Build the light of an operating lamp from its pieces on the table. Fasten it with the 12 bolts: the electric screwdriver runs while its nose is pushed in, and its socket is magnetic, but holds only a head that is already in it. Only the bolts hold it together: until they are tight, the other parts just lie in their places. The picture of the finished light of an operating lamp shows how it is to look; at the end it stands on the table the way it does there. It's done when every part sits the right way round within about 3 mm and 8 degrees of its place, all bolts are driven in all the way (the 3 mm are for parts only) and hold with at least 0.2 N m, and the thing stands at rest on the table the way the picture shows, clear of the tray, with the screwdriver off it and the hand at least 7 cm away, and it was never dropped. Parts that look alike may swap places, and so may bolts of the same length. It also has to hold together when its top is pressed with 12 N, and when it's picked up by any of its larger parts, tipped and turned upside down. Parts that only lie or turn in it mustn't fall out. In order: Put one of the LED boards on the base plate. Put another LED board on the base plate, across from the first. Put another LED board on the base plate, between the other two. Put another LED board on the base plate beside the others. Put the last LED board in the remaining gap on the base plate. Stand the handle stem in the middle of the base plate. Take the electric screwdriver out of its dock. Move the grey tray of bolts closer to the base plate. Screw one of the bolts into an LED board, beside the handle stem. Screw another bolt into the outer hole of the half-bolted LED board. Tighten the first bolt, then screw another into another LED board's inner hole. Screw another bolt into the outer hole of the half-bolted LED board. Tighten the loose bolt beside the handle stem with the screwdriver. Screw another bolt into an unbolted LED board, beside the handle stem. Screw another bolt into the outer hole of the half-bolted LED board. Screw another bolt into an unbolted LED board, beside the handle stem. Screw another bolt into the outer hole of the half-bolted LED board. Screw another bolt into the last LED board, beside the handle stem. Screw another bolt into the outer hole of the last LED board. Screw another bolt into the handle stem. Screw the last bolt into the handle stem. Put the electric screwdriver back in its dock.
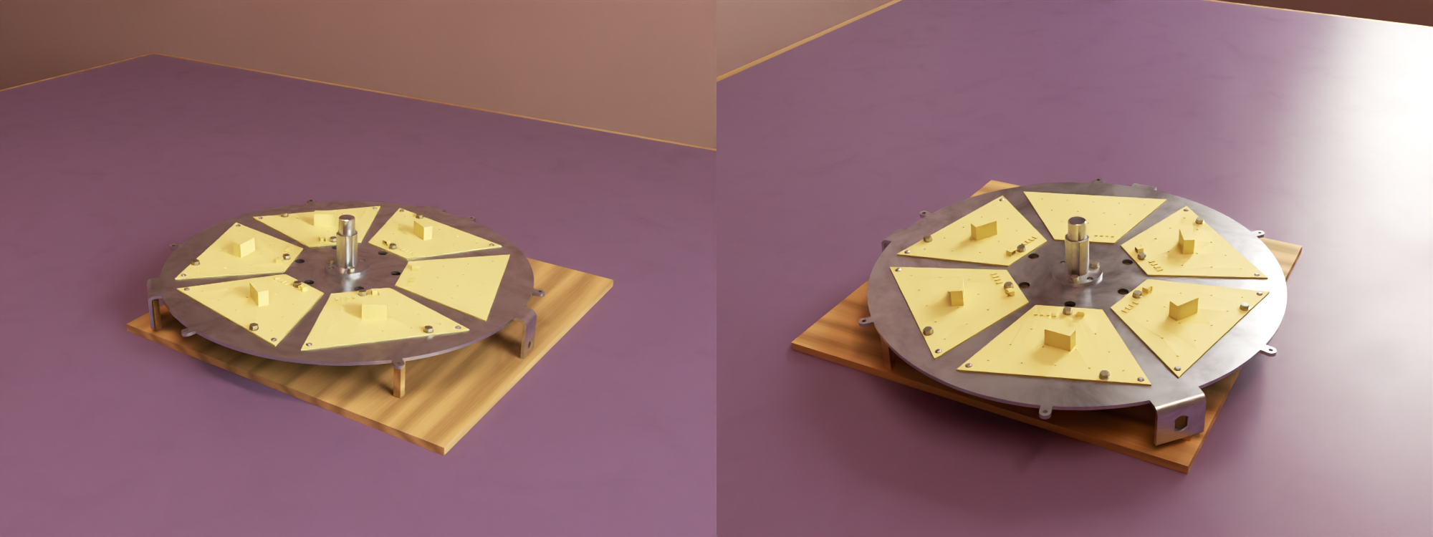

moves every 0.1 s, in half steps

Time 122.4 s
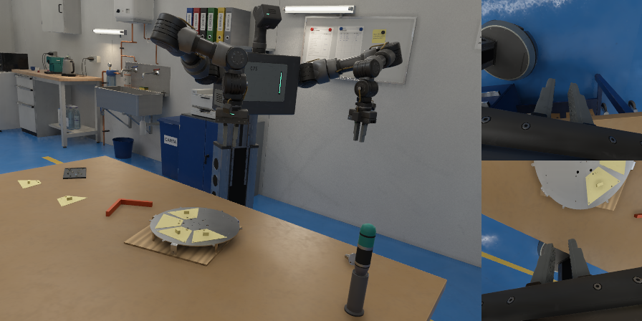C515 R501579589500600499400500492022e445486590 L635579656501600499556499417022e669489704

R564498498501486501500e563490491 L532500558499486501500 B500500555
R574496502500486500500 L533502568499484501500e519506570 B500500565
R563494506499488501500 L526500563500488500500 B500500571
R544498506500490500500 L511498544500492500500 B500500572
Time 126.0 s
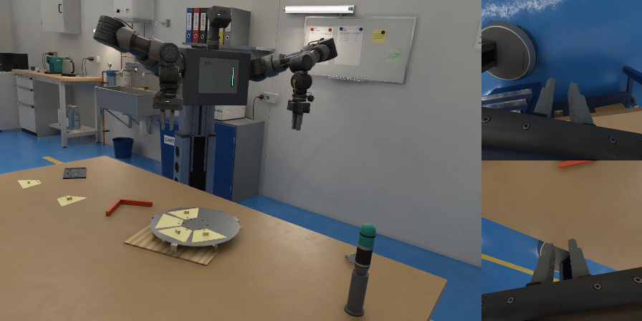C515 R431579642499600500400499503022e373489644 L571579694500600499546499411022e605487741

R496500501 L496498498 B500500427
R509498497 L505498506 B500500433
R521498494499496501500 L518500516499496501500 B500500441
R531498490499492501500 L526500525499494501500 B500500453
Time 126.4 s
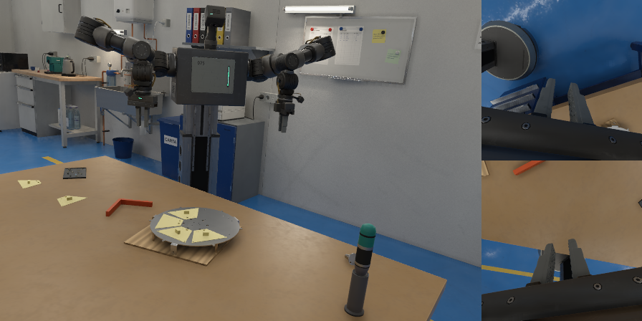C515 R406579650500600500403500523022e351488663 L554579675500600499529499404022e596487714

R541498486500490500500 L533500532500490500500 B500500465
R550500480500490500500 L540500537500488500500 B500500479
R555500476500488500500 L543502540500488500500
R555500476501488501500 L543502540500488500500
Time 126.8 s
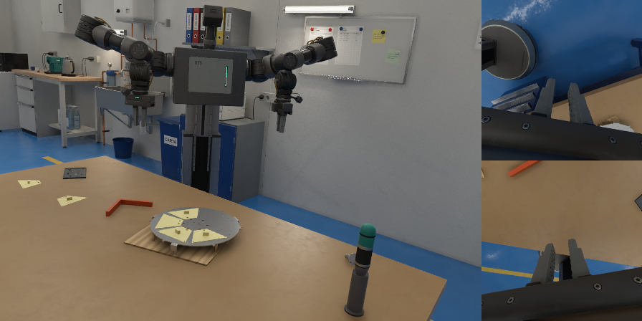C515 R406579650500600500403500523022e352487666 L554579675500600499529499404022e599488712

R546498482500490500500 L536502535500490500500e527498538
R530498488500494500500 L522500523
R511500495500496500500 L508498512500496500500
hold
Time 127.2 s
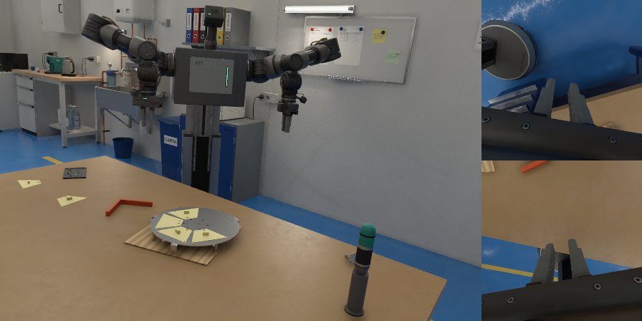C515 R413578648499600500402499518022e359486662 L559579680500600498534499406022e603488717

hold
hold
hold
hold
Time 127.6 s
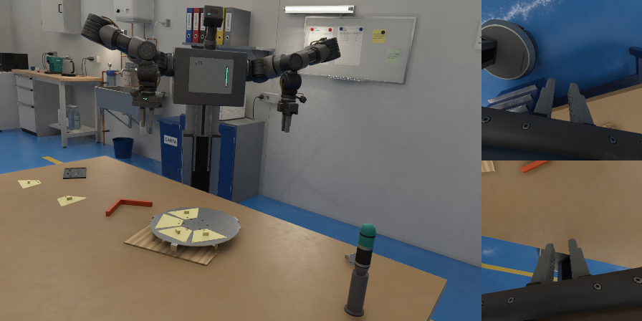C515 R413579647499600500401499517022e359486662 L559579680500600499534499406022e603488718

hold
hold
hold
hold
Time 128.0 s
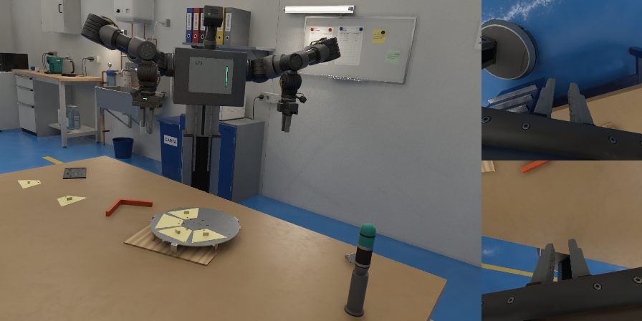C515 R413579647499600500401499517022e359486662 L559579680500600499534499406022e603488718

hold
hold
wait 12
R493502501500500500505
R475510499
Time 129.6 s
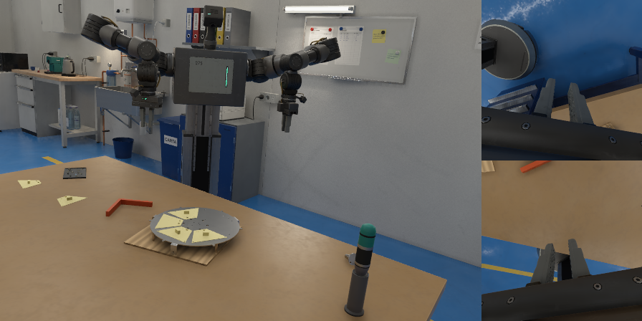C515 R412579647499600500401499517025e358487662 L559579680500600499534499406022e603488718

R449522498500498500503
R424532498500490500500
R407538497500484500500
R397540498500484500500
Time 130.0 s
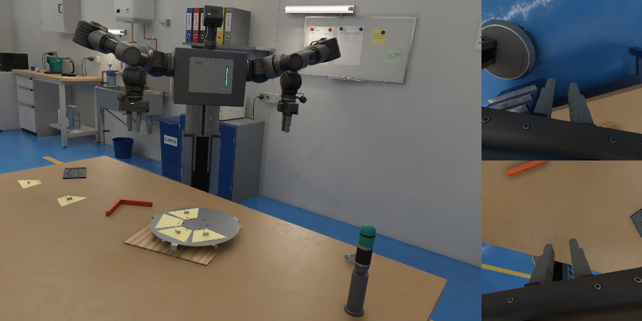C515 R397585647499600500401499510025e348492667 L559579680500600499534499406022e603488718

R397542498500486500500e423538553
R398544500500488500500
R400544498499488501504
R397544498499488501500
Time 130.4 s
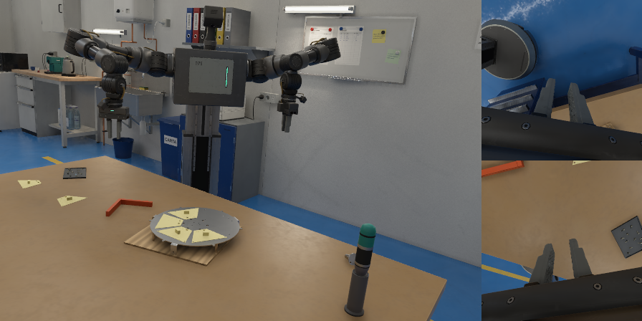C515 R377594647499600500400499501026e333501677 L559579680500600499534499406022e603488718

R397544498500486500500
R397544501500486500500
R397544501500486500500
R397542498499488501500
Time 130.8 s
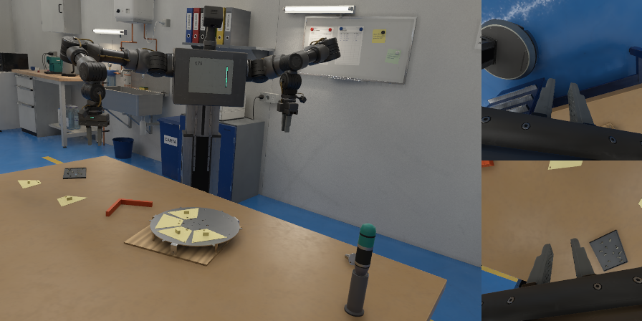C515 R359601647500600501400500493029e323509688 L559579680500600499534499406022e603488718

R397542498499488501500e466542548
R397542498499488501503
R398542500500486500500
R397542498500486500500
